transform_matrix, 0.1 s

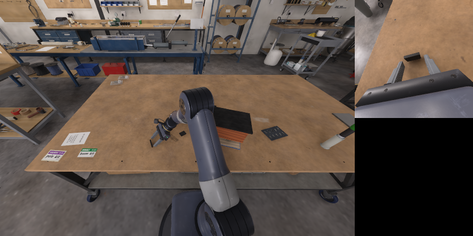R 464 307 31, -28 65 -71, 92 39 0, 56. Base. Head 0 45. Camera 22 154 698, 70 0 -71, 0 -100 0
matrix: -0.279 0.919 -0.280 0.464 0.649 0.395 0.650 0.307 0.708 -0.001 -0.707 0.031; gripper: 0.056
base: 0.000 0.000 0.000
head: -0.001 0.792

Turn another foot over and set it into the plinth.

matrix: -0.272 0.922 -0.275 0.463 0.646 0.387 0.658 0.309 0.713 0.002 -0.701 0.028
